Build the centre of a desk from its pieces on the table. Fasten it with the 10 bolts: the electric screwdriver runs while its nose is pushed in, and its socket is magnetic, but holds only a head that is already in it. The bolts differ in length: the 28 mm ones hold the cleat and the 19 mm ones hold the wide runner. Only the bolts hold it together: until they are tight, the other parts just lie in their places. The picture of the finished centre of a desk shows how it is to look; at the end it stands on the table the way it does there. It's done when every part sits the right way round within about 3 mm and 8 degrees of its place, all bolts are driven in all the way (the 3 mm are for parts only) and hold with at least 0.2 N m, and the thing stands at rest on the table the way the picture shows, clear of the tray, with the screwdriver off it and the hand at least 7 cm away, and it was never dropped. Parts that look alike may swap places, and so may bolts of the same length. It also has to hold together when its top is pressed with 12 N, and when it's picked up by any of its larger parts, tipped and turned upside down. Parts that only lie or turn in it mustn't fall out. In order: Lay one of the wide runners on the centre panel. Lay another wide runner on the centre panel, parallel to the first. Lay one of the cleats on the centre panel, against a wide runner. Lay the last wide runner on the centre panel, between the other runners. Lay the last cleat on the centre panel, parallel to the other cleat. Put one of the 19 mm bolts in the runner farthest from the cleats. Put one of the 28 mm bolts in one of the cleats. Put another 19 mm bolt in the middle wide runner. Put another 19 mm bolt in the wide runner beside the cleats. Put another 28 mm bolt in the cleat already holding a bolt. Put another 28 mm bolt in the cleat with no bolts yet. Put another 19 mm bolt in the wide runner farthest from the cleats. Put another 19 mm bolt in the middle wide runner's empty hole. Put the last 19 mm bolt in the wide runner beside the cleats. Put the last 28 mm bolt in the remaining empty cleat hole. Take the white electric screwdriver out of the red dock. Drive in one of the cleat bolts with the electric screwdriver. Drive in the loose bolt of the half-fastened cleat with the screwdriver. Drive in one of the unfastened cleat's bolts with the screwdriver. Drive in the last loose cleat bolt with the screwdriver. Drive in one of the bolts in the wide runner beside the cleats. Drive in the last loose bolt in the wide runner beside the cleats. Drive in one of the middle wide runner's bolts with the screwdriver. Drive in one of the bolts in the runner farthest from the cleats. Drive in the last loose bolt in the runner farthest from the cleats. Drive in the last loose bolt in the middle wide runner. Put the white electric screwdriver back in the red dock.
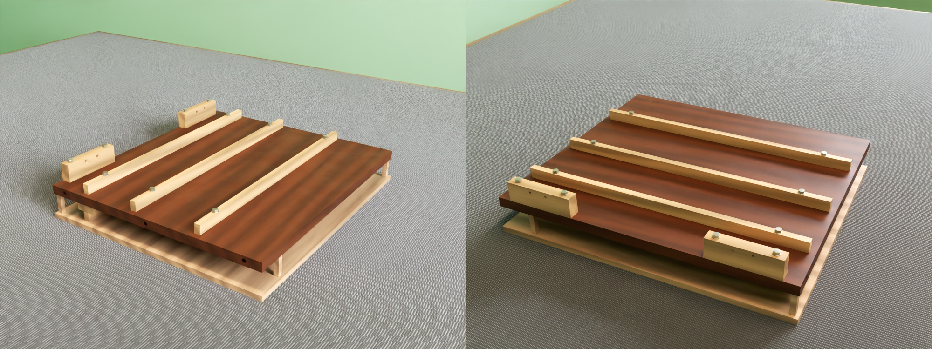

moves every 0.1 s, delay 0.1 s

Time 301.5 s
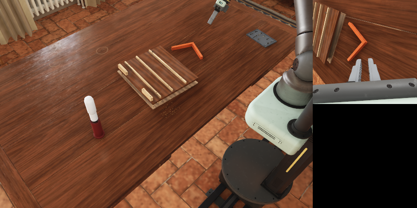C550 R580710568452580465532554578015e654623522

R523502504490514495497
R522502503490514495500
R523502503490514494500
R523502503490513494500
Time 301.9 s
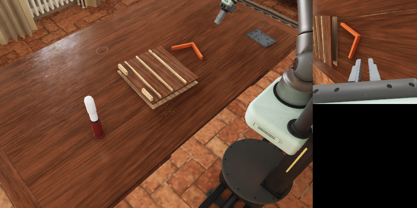C550 R590710570450578463551561560016e658623521

R522502503490513495500
R522503503489514495500
R523503502489514494505
R523502502490513494500
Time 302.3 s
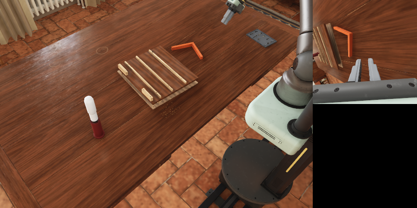C550 R600711571448576461567565537016e661623521

R523501503490513494497
R523502504489513494500
R522502504489513494500
R522502505489513494500
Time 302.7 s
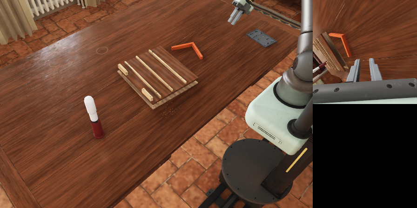C550 R610712572447574460578562511021e664623521

R522502504489513494500
R521502503489513494500
R522501502489513493500e509504501
R523501502489513493500
